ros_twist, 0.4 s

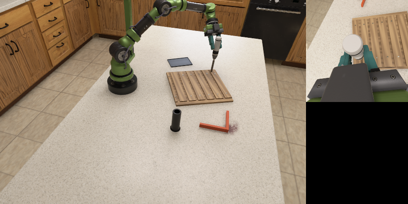R 471 262 195, 36 -62 -70, -87 -50 0, 33. Camera 465 -931 772, -22 72 -66, 95 30 1

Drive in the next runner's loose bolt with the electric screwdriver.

twist: {linear: {x: -0.048, y: -0.023, z: -0.007}, angular: {x: 0.01, y: 0.00, z: -0.05}}
gripper: {position: 0.023}
